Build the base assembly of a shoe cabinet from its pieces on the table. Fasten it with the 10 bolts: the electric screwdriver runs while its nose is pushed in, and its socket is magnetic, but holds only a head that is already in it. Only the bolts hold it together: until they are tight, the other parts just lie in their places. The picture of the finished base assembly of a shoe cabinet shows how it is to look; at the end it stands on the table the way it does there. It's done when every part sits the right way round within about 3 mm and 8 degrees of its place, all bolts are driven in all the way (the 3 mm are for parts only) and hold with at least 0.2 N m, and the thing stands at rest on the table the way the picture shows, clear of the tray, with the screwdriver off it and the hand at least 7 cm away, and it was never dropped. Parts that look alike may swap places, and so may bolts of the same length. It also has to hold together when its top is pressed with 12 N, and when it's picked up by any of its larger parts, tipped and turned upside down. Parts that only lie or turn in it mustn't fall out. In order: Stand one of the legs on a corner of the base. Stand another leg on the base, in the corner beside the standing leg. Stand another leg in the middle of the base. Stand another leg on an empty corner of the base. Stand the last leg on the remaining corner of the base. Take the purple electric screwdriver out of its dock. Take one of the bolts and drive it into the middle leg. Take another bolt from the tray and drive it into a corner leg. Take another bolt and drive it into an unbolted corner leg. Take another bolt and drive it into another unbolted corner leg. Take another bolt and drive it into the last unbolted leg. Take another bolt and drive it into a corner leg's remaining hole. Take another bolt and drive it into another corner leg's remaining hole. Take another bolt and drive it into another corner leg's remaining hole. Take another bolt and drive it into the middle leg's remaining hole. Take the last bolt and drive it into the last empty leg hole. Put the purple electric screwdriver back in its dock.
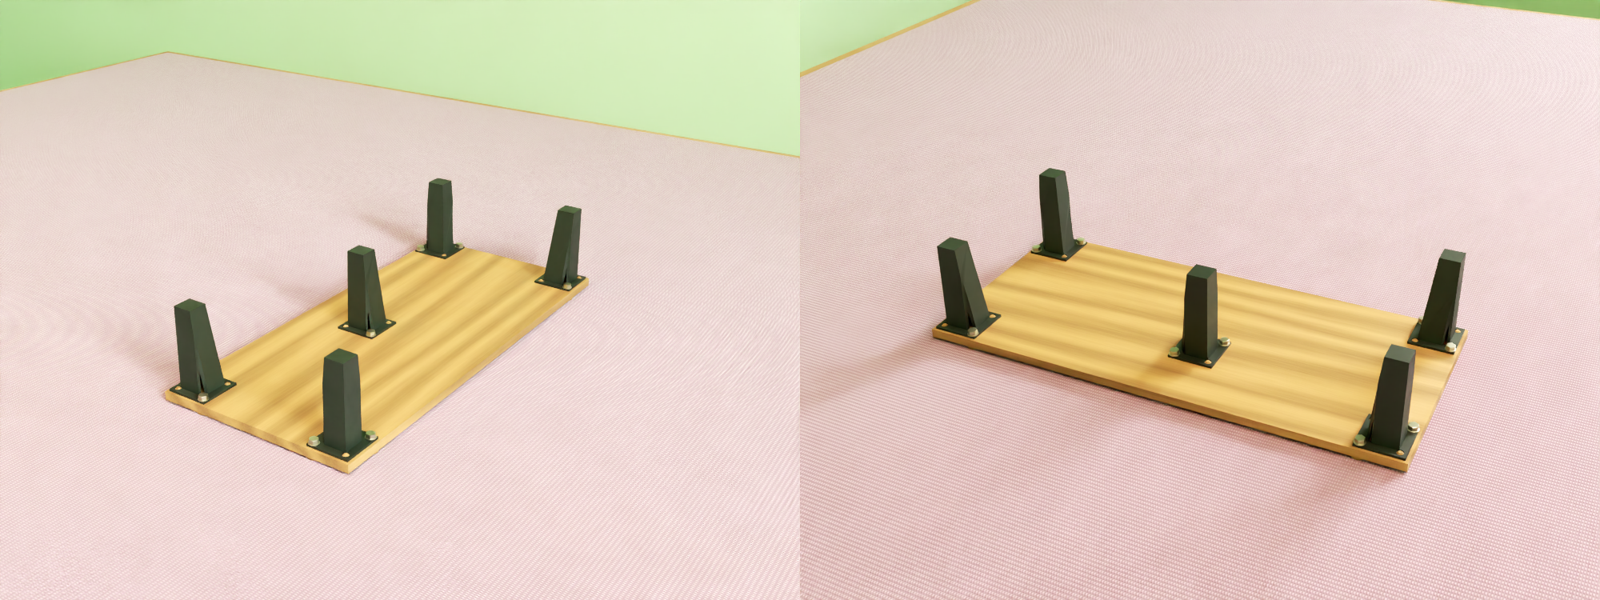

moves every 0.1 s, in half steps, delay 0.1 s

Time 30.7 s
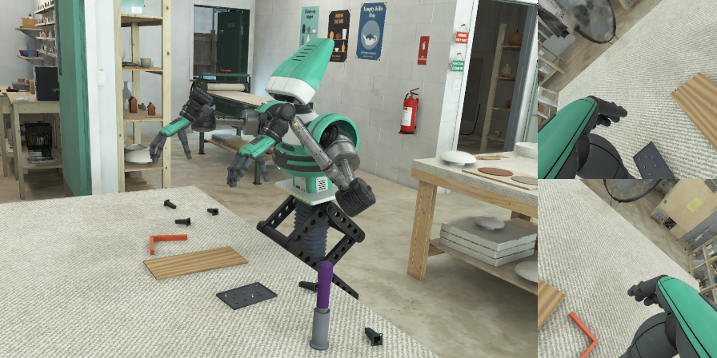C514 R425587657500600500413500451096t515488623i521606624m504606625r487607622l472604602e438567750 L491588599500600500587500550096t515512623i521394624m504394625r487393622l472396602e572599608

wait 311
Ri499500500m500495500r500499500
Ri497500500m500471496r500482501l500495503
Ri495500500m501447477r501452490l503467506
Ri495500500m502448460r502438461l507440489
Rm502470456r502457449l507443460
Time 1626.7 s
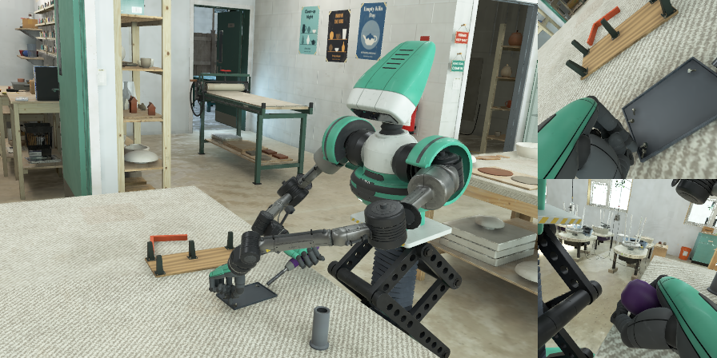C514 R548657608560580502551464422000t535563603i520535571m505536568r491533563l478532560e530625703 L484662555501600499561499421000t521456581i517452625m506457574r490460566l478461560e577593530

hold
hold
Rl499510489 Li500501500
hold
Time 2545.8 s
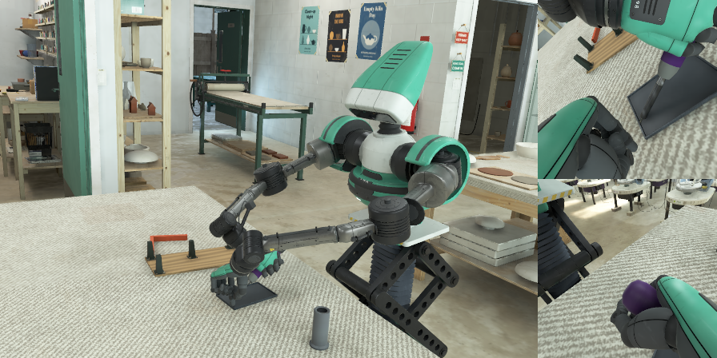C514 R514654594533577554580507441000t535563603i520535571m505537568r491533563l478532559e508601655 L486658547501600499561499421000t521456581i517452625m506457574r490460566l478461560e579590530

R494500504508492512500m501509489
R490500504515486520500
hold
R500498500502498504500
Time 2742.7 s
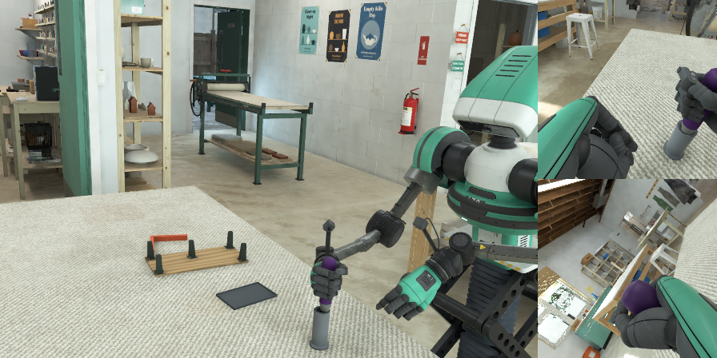C514 R552619504557489418418492444000t535563603i520535571m505536568r491533563l478532559e600627620 L573633504445577533551500586000t521456581i517452625m506457574r490460566l478461560e689584474

hold
hold
Rr498511492
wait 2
R500500500
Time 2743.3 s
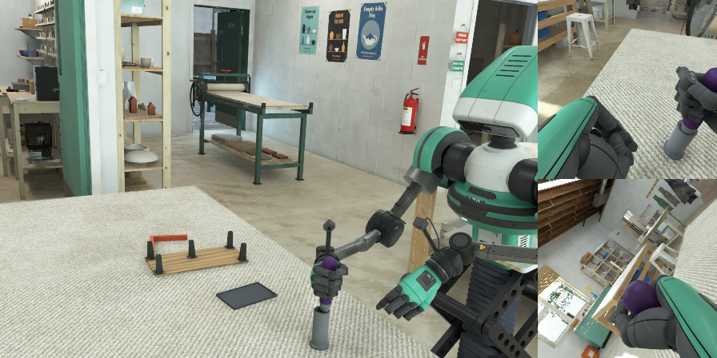C514 R552619503557490418418492444000t535563603i520535571m505536568r490533562l478532559e600627620 L573633504445577533551500586000t521456581i517452625m506457574r490460566l478461560e689584474

R498498500
R498494500
R496490500
R494488500l500510490
R492494500
R492502500r499511492
R494506500
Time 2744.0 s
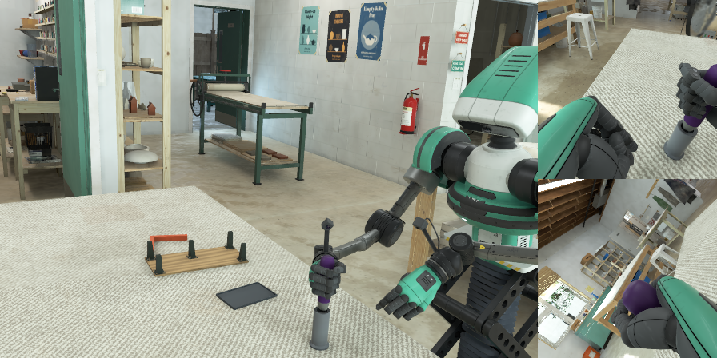C514 R551618503557489418418492444000t535563603i520535571m505536568r490533562l478532559e599626619 L573633504445577533551500586000t521456581i517452625m506457574r490460566l478461560e689584474

R498506500
hold
Rr499511493
hold
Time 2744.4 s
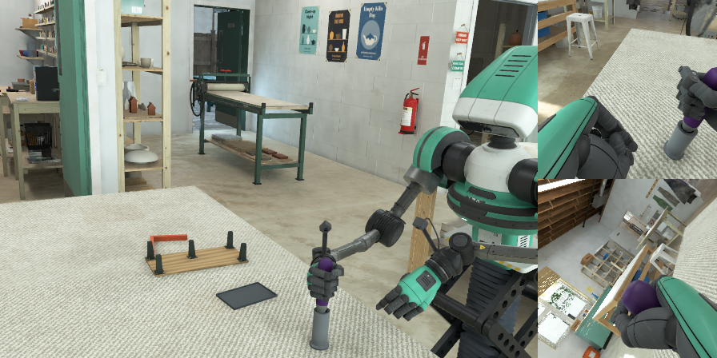C514 R550619503557489419418492444000t535563603i520535571m505536568r490533562l478532559e599626618 L573633504445577533551500586000t521456581i517452625m506457574r490460566l478461560e689584474

hold
Rl500510489
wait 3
R502502502
R502506502
R502508500
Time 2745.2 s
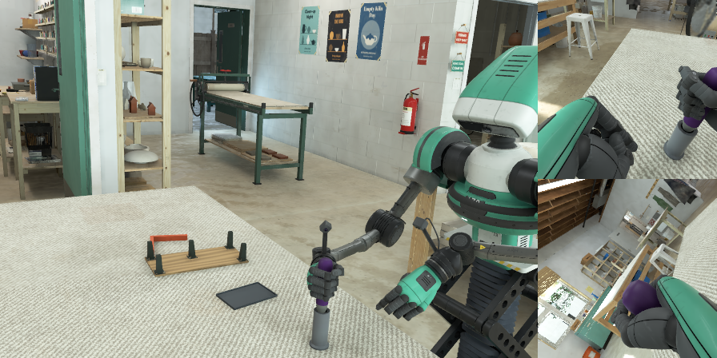C514 R550619503557489419418492444000t535563603i520535571m505536568r491533562l478532559e599626618 L573633504445577533551500586000t521456581i517452625m506457574r490460566l478461560e689584474

R502506500m501509488
R500504500
R500502500
hold
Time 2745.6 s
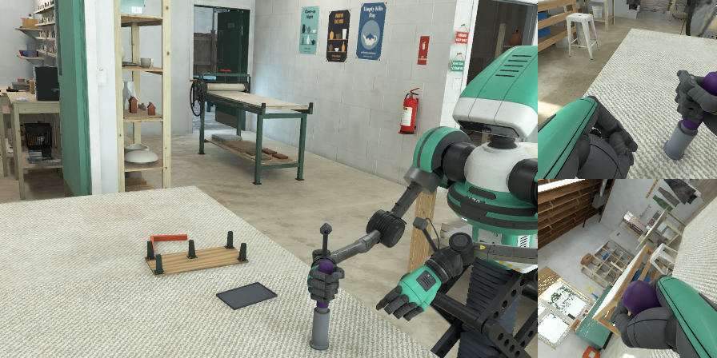C514 R550621503557489419418492444000t535563603i520535571m505536568r491533562l478532559e600627618 L573633504445577533551500586000t521456581i517452625m506457574r490460566l478461560e689584474

hold
Rl499510490
R500500502m501509489
hold
hold
Rl500510490
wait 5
Ri502510484
hold
hold
hold
Rr500511492
hold
hold
hold
Rr499511492
hold
hold
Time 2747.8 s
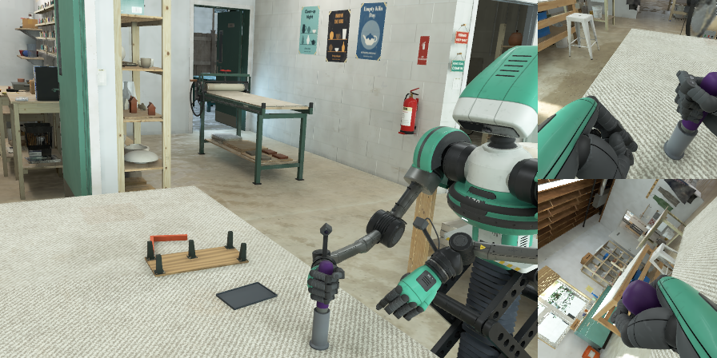C514 R550621503557489419418492444000t535563603i520535571m506536568r491533562l478532559e600627618 L573633504445577533551500586000t521456581i517452625m506457574r490460566l478461560e689584474

Rr498511493
hold
hold
hold
hold
hold
hold
hold
hold
hold
hold
hold
hold
hold
hold
hold
hold
Rm502510490
hold
hold
Rr499511492
Rm501509489
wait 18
Rm501509488r499511493
hold
hold
hold
hold
R500500502500500498500i501506493m500503496r499504497l500505495
Rt499500502i500502500m500503498
Rt499483514i500501522m500501509r500500502l501502499
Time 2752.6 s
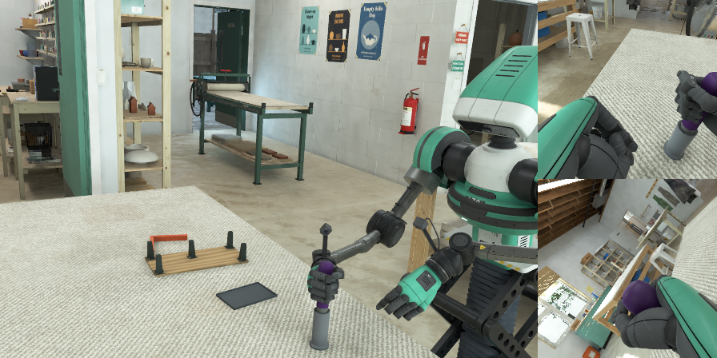C514 R550621503557488419418492444000t535563603i520536572m505536569r491533563l477532560e600627618 L573633504445577533551500586000t521456581i517452625m506457574r490460566l478461560e689584474

R500502500t495459522i502523547m500520541r499507531l501500511
Rt482435517i503560550m499546553r497535554l498516538
R500500500500502500500t483446507i502562529m499565541r497569551l493550545
Rt488466498i499540505m499544516r498560527l493569527
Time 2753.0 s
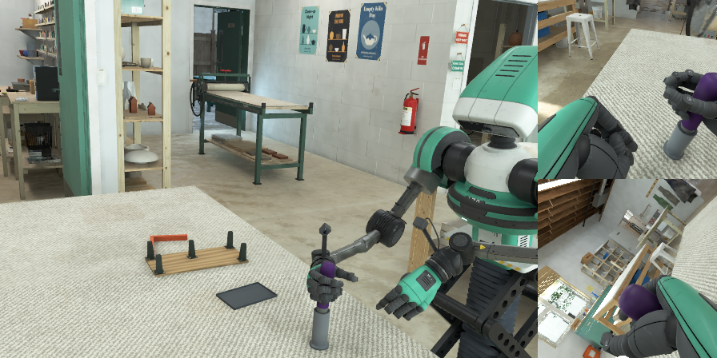C514 R550621504557489419418492443044t525512627i522576627m505566619r489550609l477538589e600626618 L573633504445577533551500586000t521456581i517452625m506457574r490460566l478461560e689584474

Rt494485496i499516497r500534504l494553504
R502500500i499507498m500511499r500514498l501523494
Ri500506498r500509498l502508496
Ri500503499
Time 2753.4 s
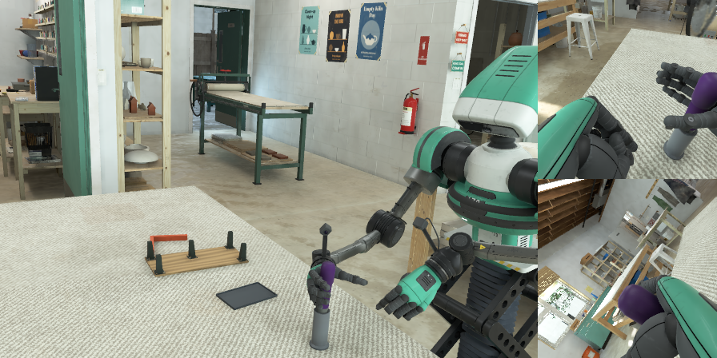C514 R550621504557489418418492444096t516488623i521604625m504604625r487604622l471601604e600627618 L573633504445577533551500586000t521456581i517452625m506457574r490460566l478461560e689584474

hold
Rm500501500l500501499
R500498502
R494498508
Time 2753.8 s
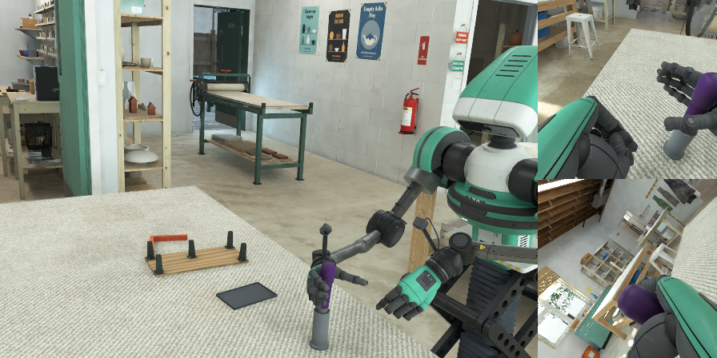C514 R550621504557489418418492444096t516488623i521605624m504606625r487606622l472602603e600627618 L573633504445577533551500586000t521456581i517452625m506457574r490460566l478461560e689584474

R487500518
R477500531
R471500543
R468498551
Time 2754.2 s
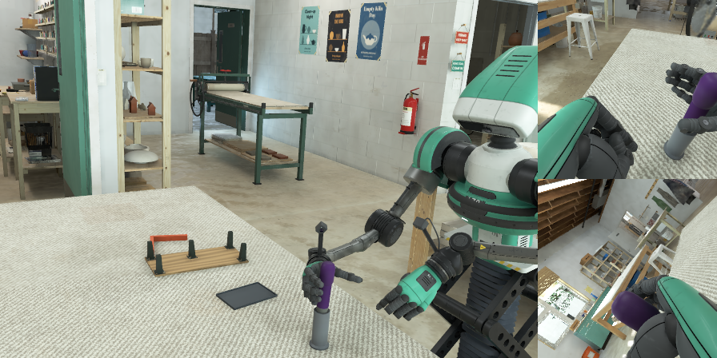C514 R547621508557489418418492444096t516488623i521605624m504606625r487606621l473601604e599627620 L573633504445577533551500586000t521456581i517452625m506457574r490460566l478461560e689584474

R464496555
R462496553e479494531
R460494551
R462480549
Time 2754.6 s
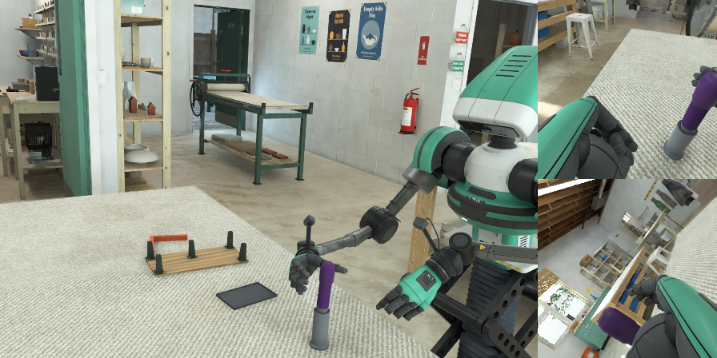C514 R538621521557489418418492444096t516488623i521605624m504606625r487606621l473601604e595626628 L573633504445577533551500586000t521456581i517452625m506457574r490460566l478461560e689584474

R466464547
R475450539
R483448529
R489458518
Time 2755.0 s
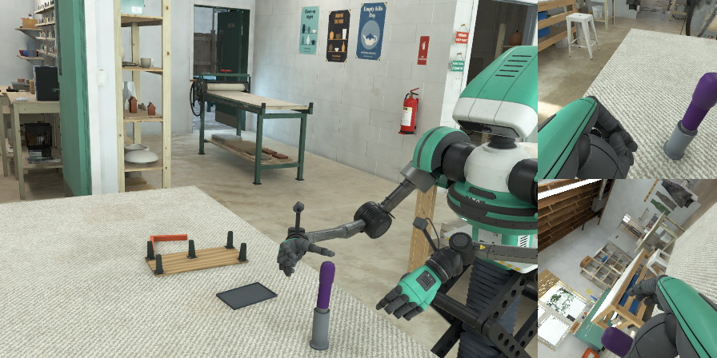C514 R533612529557489418418492444096t516488623i521605624m504606625r487606621l473601604e592624634 L573633504445577533551500586000t521456581i517452625m506457574r490460566l478461560e689584474

R492474510
R496488504
hold
hold
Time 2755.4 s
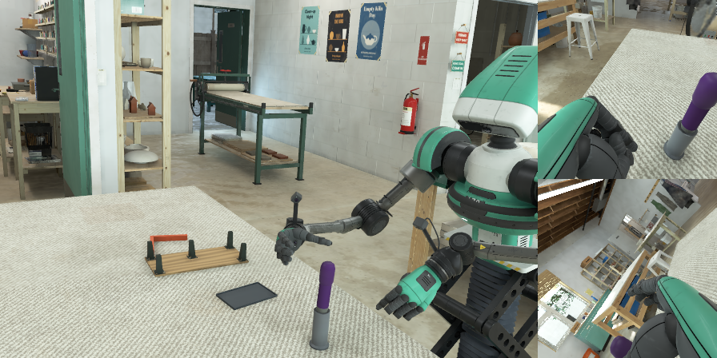C514 R532608530557489418418492444096t516488623i521605624m504606625r487606621l473601604e591624635 L573633504445577533551500586000t521456581i517452625m506457574r490460566l478461560e689584474

hold
hold
hold
hold
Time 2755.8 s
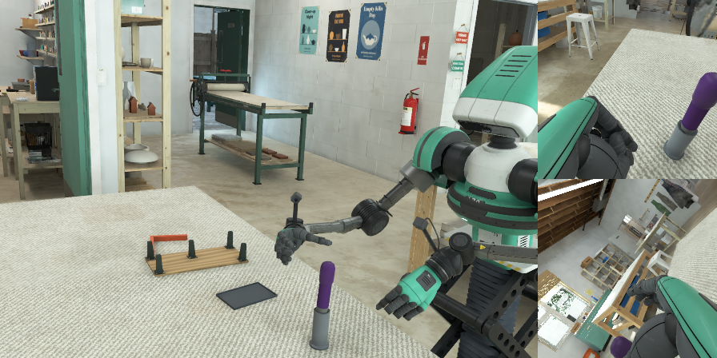C514 R532608530557489418418492444096t516488623i521605624m504606625r487606621l473602604e591624635 L573633504445577533551500586000t521456581i517452625m506457574r490460566l478461560e689584474

hold
hold
hold
hold
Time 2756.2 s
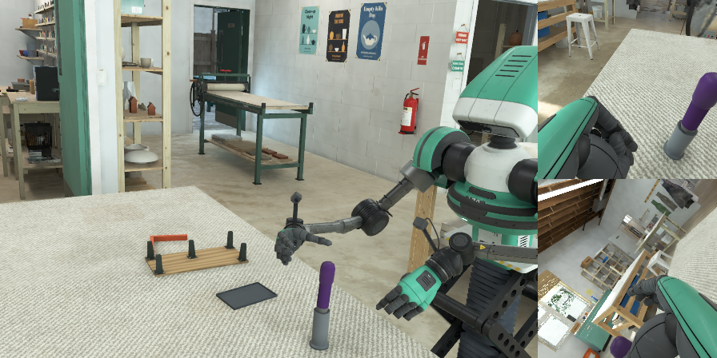C514 R532609530557489418418492444096t516488623i521605624m504606625r487606621l472602604e591624635 L573633504445577533551500586000t521456581i517452625m506457574r490460566l478461560e689584474

done
